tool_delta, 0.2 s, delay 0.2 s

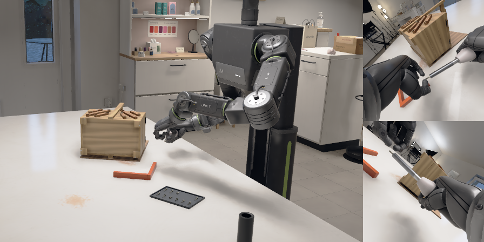R -26 559 1778, -50 87 0, -87 -50 0, 0, tips 14 41 101, 19 46 104, 4 30 99, -11 40 103, -23 38 90. L -40 520 1651, 6 97 22, 97 0 -26, 3, tips 15 -28 90, 15 -51 91, 6 -37 62, -9 -34 55, -18 -33 50. Base. Camera 622, 1 26 97, 100 -4 0

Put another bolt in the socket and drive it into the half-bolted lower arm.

R486499496499499500500t504515493i498484492m500499499l501499500 L428519494502500492501t500500500i500500500m500500500r500500500l500500499 B500500500
